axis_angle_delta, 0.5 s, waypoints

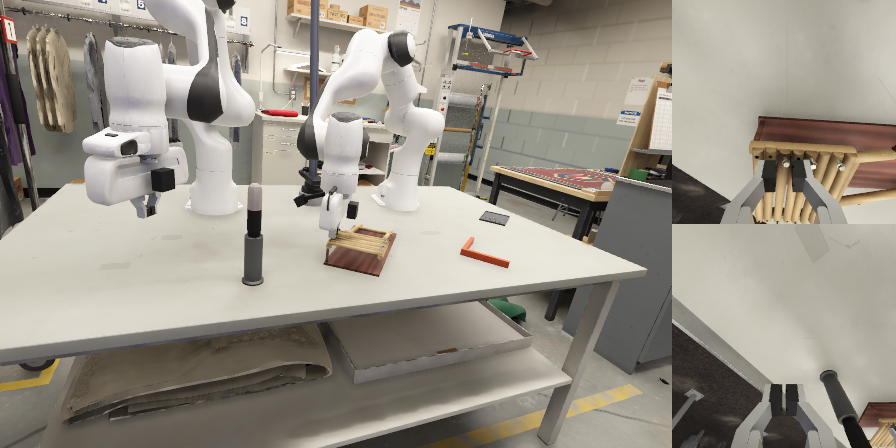R 577 -506 171, 0 1 -100, -80 60 1, 3. L 497 -97 81, 0 0 -100, -84 55 0, 13. Camera 1292 -425 406, -87 36 -33, 35 93 10

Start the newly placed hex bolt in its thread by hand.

right position: 0.0 0.0 0.0; rotation: -0.89 0.14 0.44 0.3; gripper: 0.6
left position: 0.0 -0.1 -0.1; rotation: 0.71 0.19 -0.67 0.1; gripper: 0.9
